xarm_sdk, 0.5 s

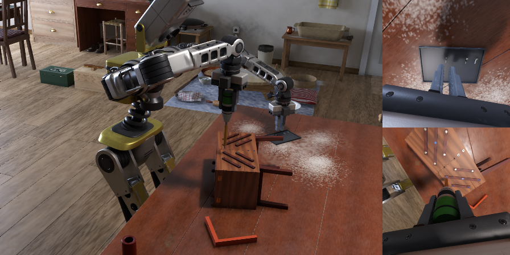R 397 -71 328, 0 0 -100, 100 0 0, 37. L 414 465 48, 0 0 -100, 65 76 0, 12. Base. Camera 987 -1352 885, -45 79 -41, 86 50 2
right.set_servo_cartesian([396.6, -71.0, 327.9, -179.8, 0.1, 89.8])
right.set_gripper_position(283)
left.set_servo_cartesian([414.4, 464.7, 48.3, -179.8, -0.1, 139.4])
left.set_gripper_position(89)
base.move(0.0, 0.0, 0.0)

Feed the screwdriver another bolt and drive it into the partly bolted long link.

right.set_servo_cartesian([398.1, -66.7, 316.7, -179.8, 0.1, 89.8])
right.set_gripper_position(0)
left.set_servo_cartesian([414.3, 464.7, 48.3, -179.8, 0.0, 139.4])
